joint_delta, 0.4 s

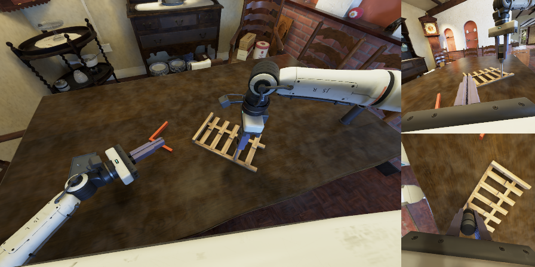R joints 84 46 -94 108 -96 84 -14, 431 -194 144, 0 0 -100, 97 -23 0, 29. L joints -1 42 -27 103 -51 26 -96, 473 99 137, 57 -81 -11, -82 -57 0, 2. Torso joints 400. Base. Head -7 53. Camera 143 -9 601, 60 -8 -79, -13 -99 0

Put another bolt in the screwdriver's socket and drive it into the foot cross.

R496502498499497494498471 L501500499500500499501498 B500500500
